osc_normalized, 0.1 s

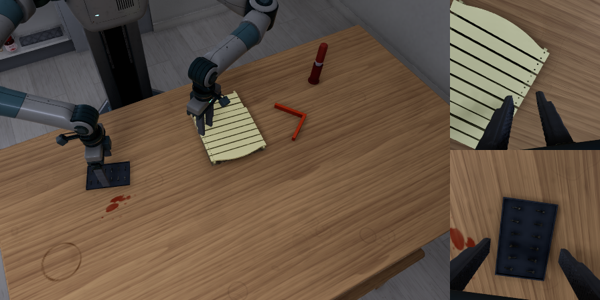R 595 -235 50, 0 0 -100, -95 32 0, 110. L 632 121 116, 0 0 -100, 51 -86 0, 36. Base. Camera 1363 -198 1133, -50 27 -82, 46 89 2

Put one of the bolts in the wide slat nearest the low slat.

[0.003, 0.013, 0.056, 0.000, 0.000, 0.000, -0.72, 0.000, 0.000, 0.000, 0.000, 0.000, 0.000, 0.43, 0.000, 0.000, 0.000]
